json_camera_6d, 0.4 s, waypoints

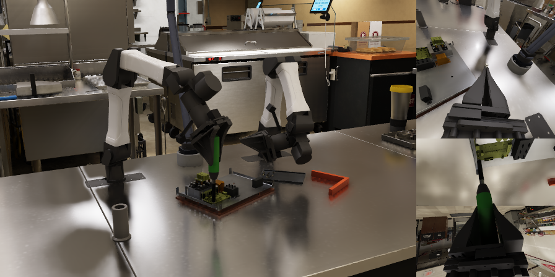R 15 61 1265, 49 85 -17, 62 -21 75, 30. L 120 6 1542, -96 28 -4, -11 -26 96, 1. Camera 1307, -2 -96 -26
{"right": {"position": [0.015, 0.061, 1.265], "rotation": [-0.606, 0.475, 0.638, 0.625, -0.212, 0.751], "gripper": 0.030}, "left": {"position": [0.120, 0.006, 1.542], "rotation": [-0.262, -0.924, -0.279, -0.113, -0.258, 0.960], "gripper": 0.001}}

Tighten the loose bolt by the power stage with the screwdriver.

{"right": {"position": [0.014, 0.060, 1.266], "rotation": [-0.602, 0.482, 0.637, 0.623, -0.216, 0.752], "gripper": 0.020}, "left": {"position": [0.120, 0.006, 1.542], "rotation": [-0.267, -0.926, -0.265, -0.102, -0.247, 0.964], "gripper": 0.000}}
